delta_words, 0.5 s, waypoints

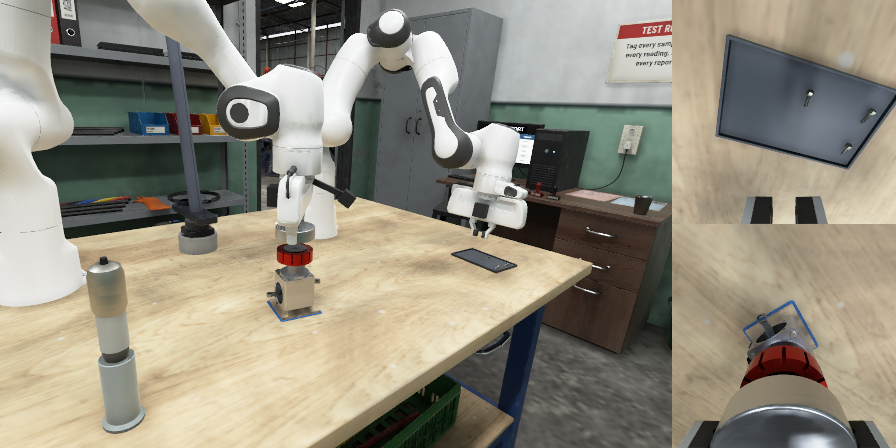R -65 223 709, 0 100 1, -5 1 -100, 74. L 406 304 1018, -11 99 -8, 78 3 -63, 14. Camera 389, 1 28 96, 100 -5 0

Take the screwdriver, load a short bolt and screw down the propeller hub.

R right 0 close 10 L right 33 down 36 away 14 tipaway 4 cw 14 tipright 6
